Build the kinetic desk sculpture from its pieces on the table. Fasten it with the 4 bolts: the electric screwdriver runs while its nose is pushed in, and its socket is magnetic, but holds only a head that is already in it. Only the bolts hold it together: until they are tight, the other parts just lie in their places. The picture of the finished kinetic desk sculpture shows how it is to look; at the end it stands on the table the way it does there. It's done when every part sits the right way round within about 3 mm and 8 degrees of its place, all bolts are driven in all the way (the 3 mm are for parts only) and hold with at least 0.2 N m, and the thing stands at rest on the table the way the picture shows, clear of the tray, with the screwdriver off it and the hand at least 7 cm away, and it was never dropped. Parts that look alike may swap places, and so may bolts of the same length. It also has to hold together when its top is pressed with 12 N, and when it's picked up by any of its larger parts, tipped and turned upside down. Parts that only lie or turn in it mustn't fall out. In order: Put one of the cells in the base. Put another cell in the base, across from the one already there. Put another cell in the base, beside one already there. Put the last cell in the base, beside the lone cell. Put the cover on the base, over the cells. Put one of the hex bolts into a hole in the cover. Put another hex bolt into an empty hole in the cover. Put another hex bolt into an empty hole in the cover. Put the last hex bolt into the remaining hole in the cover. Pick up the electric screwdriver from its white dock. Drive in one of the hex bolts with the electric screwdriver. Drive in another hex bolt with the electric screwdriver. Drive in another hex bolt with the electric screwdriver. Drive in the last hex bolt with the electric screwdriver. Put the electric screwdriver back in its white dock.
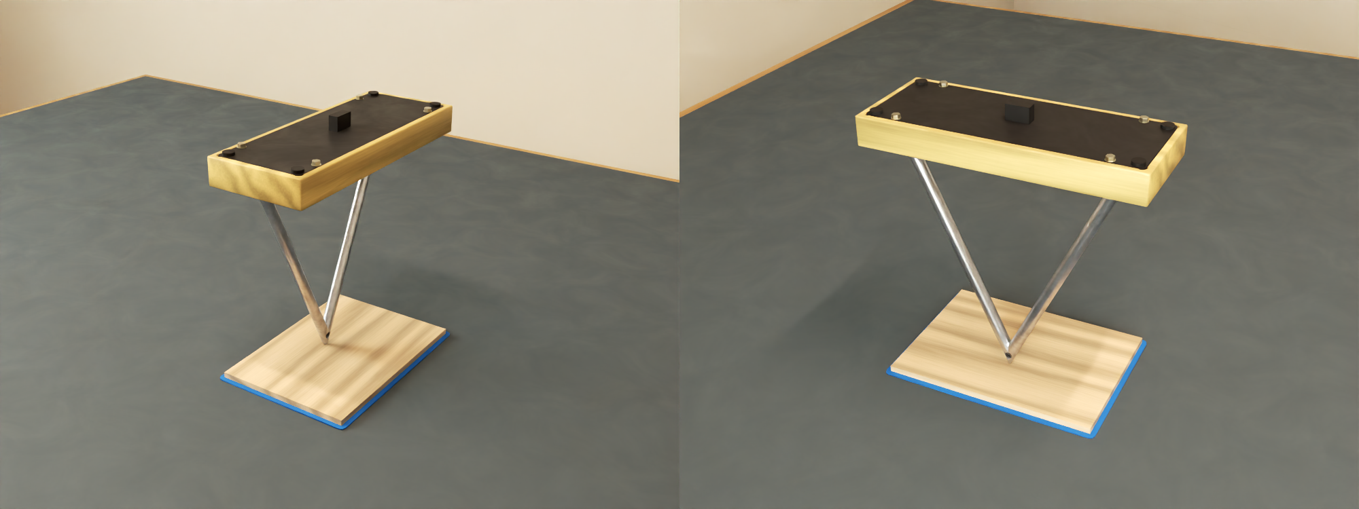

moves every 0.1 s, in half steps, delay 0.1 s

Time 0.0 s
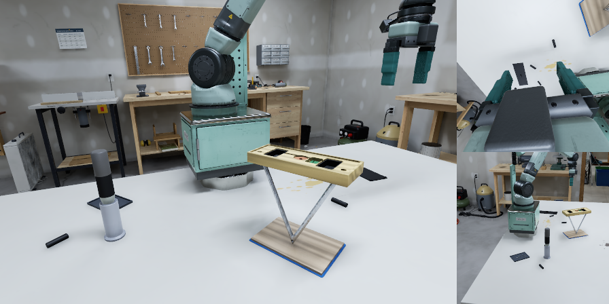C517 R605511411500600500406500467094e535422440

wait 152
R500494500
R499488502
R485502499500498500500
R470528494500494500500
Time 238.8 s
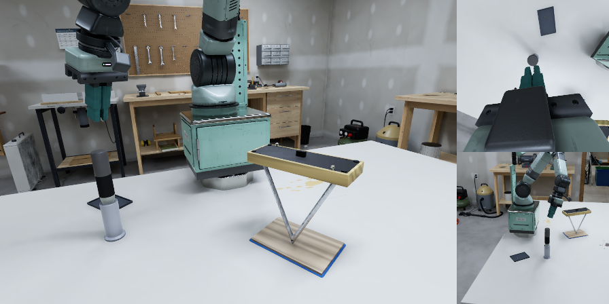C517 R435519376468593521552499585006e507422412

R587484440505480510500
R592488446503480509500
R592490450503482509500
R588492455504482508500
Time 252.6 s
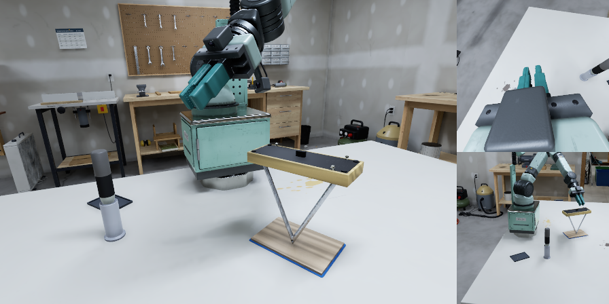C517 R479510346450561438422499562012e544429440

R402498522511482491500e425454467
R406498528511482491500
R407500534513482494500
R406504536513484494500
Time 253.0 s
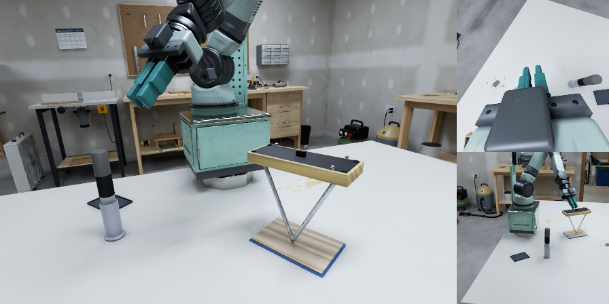C517 R456510353464571439413499549012e525418434

R407508541513484494500e391462487
R408512548513484494500
R412518555513484494500e410482487
R414522562513486494500
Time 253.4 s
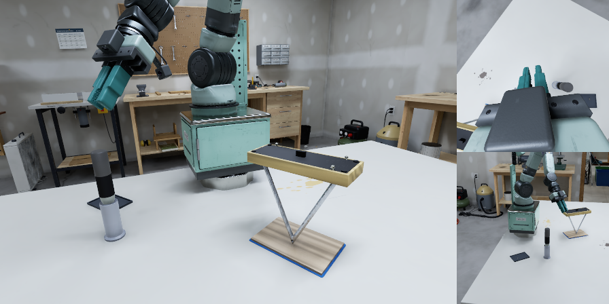C517 R439513363474577441408499540012e502412431

R422524565513486494500
R426528566514486496500e451514450
R428534571514488496500
R433542575514488496500
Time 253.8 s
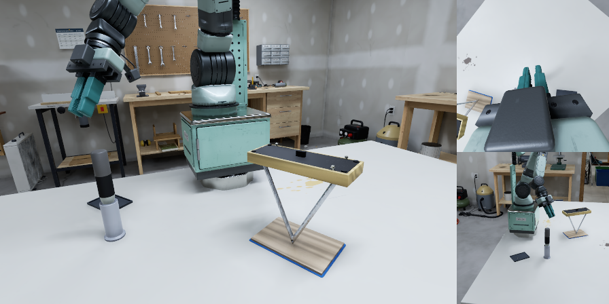C517 R421520379484584448404500528012e490414421

R440546573514488496500
R446550575514490496500
R450554574514490496500e428544443
R457560572515490499500
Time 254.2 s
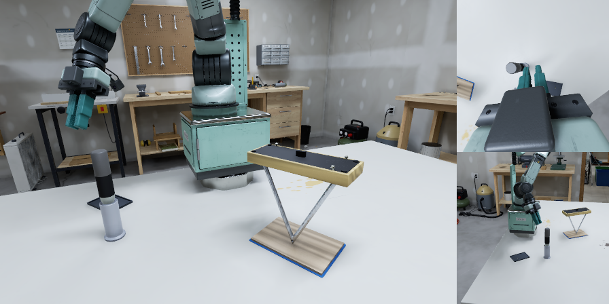C517 R410530394490589455402500521012e474422409

R464566570515492499500
R469572570513492498500
R472578566513492498500
R478586560515492499500
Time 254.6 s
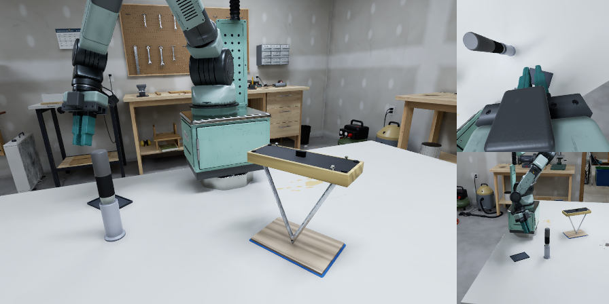C517 R403546409495593464401500514012e457434401

R485592552515494499500e432578465
R489598545515494499500
R493596535515494499500
R496596526515496499500e460586468
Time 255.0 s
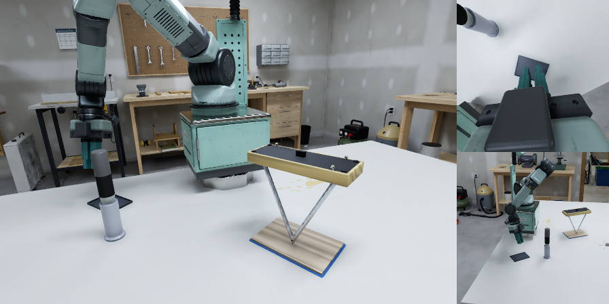C517 R400569419498597476400500509012e443451394

R498592518513498500500
R500576513510498501500
R500558506508500501500
R500534500
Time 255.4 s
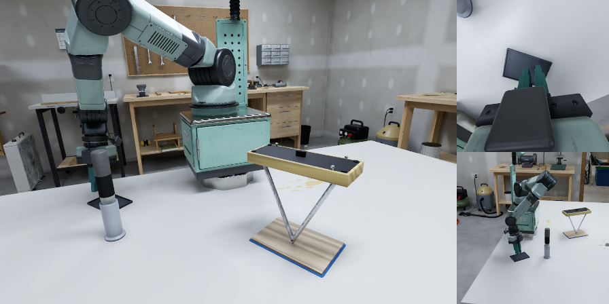C517 R401583422498598482400500508012e437466389

R499518497
hold
hold
hold
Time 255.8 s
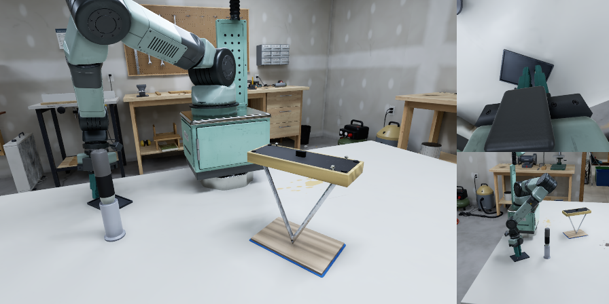C517 R400586421498598483400499508012e437468389

R500500500
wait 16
R498502499500502500500
R496508499498508499500
R494514498496514501500e492516499
R494520498496518501500
R496520501496516501500
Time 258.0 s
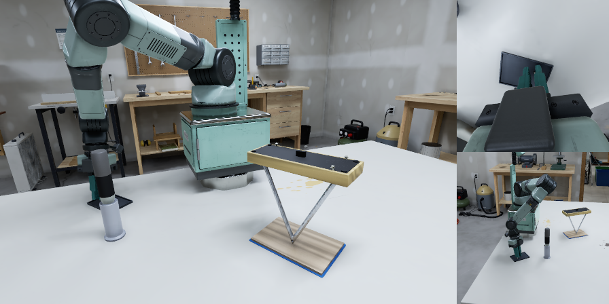C517 R399588421497598481401500515012e435471389

R497514501
R500508500500504500500
hold
R501502498500500500500
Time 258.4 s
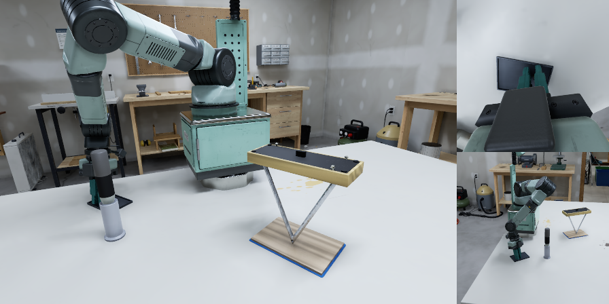C517 R399591421495598480402500522012e434473389

hold
R501502498500500500488
hold
hold
hold
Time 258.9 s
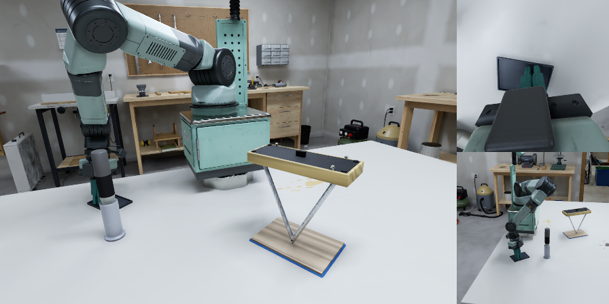C517 R399591421495598480402500522006e434472389

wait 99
R498500499
R499492497
R501474498497496501500
R501444496496488501500
R503418492494482500500e522432516
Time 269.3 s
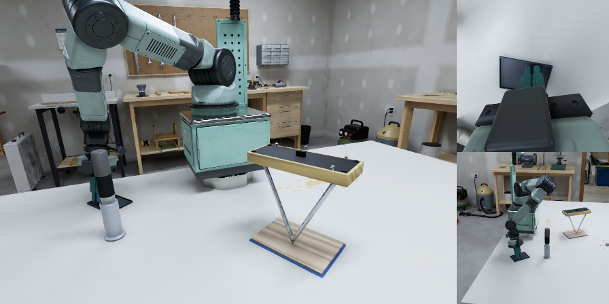C517 R399582420496597477401500516006e436467390

R509404484491478501500
R516398476489474501500
R520402465490474499500e549416523
R525406458490474499500
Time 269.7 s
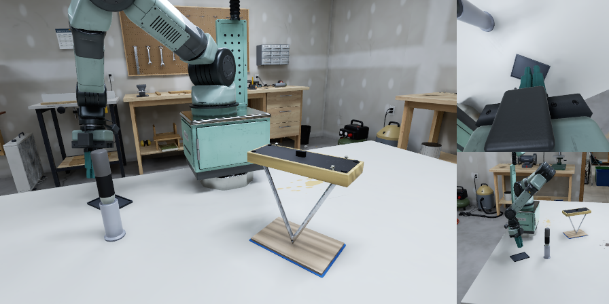C517 R402563415500596471400499500006e445448395

R531412451490474499500
R537414445488472498500
R544424443489474496500e565442526
R551430441491474497500
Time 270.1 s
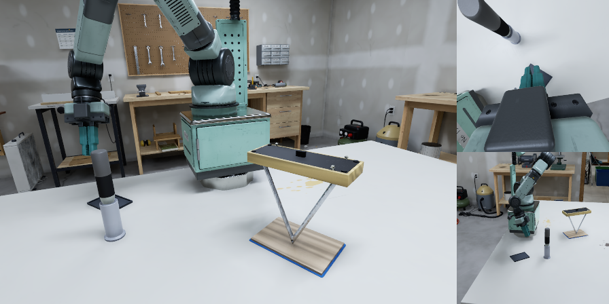C517 R410544404507593464402500480006e459433401

R561434438491474497500
R566440435489474496500
R573446438489474496500
R579450440489474494500
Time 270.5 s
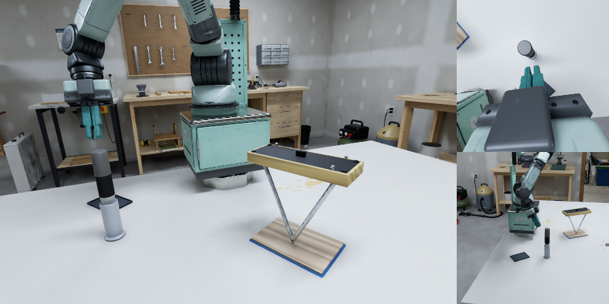C517 R424531390517590459408499461006e473422409

R581458445491474495500
R587462447491474495500e547474537
R590466452490474492500
R593470455490474492500
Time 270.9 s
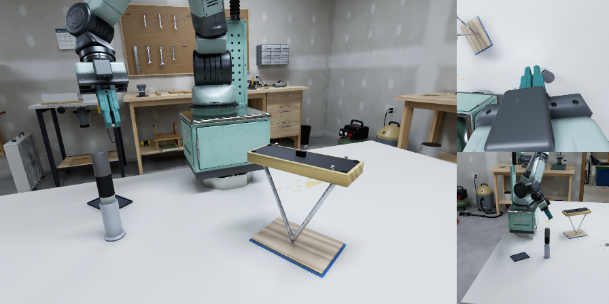C517 R443522378529586457417500444006e484416418

R599474461492474493500
R605478469492474493500
R607484476492474491500
R607492481492474491500
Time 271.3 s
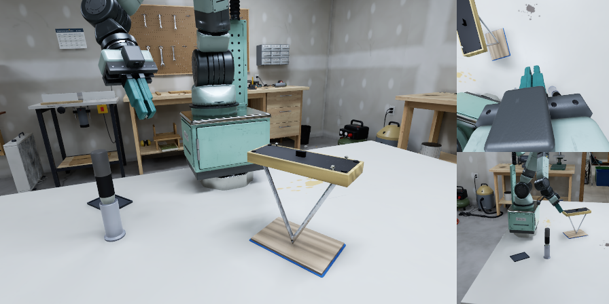C517 R465518371541581459430500429006e489412427

R607498489492474491500
R611504496492474491500
R606508503492474491500
R608514510495472490500e525504494
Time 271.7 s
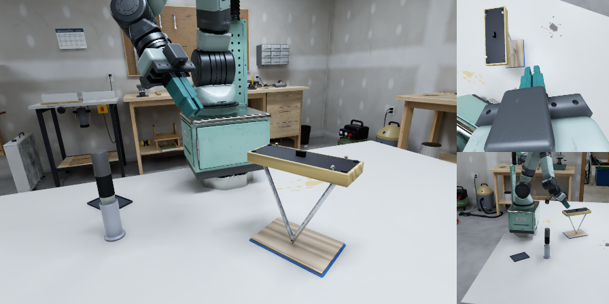C517 R489519370554576464445500416006e492411430

R604522517495474490500
R600532522495474490500
R585544524495476490500
R570554523497478491500
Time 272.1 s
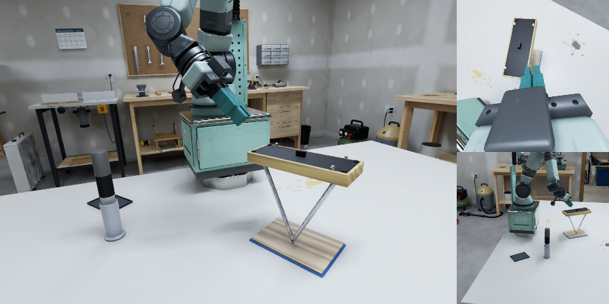C517 R513527375566570475465500407006e499414423

R543552516498482493500e535542432
R520544509497488495500
R508526503499494497500
R502512501
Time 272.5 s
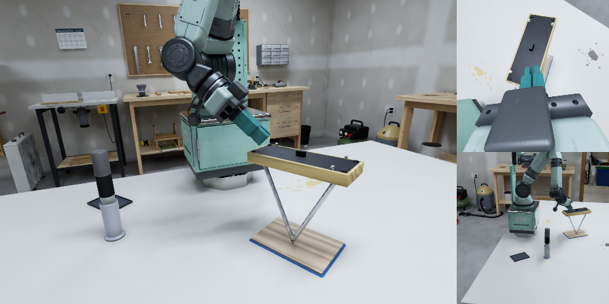C517 R517535377570568479472500404006e505422411

R498504499
hold
hold
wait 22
R500500500499500497500
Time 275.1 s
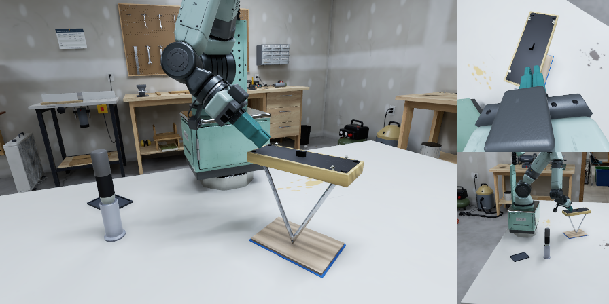C517 R517535377570568479472500404006e505422411

R500502500498500493500
R500504500496500486500
R498506499494500481500
R498506499494500479500
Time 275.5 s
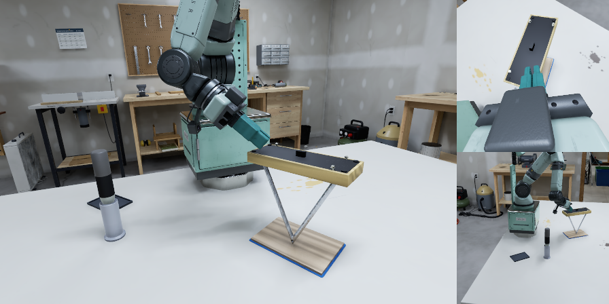C517 R517536377576561477472500404006e503426405

R498504499494500479500
R498504499494500481500
R497504501495500484500
R499504502497500489500
